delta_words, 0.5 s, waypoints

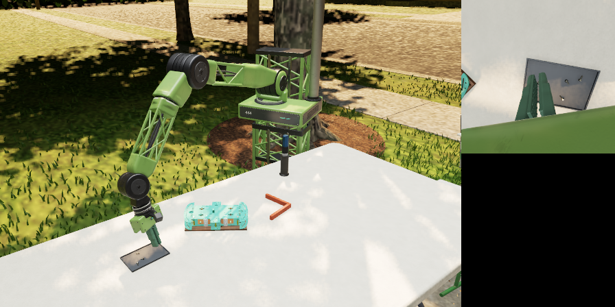R -280 849 1100, 26 96 -13, -45 0 -89, 6. Base. Camera 1641, -1 41 91, 100 2 0

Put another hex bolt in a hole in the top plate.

R right 63 up 45 away 113 tipnear 14 ccw 3 tipright 31 close 6 B500500500
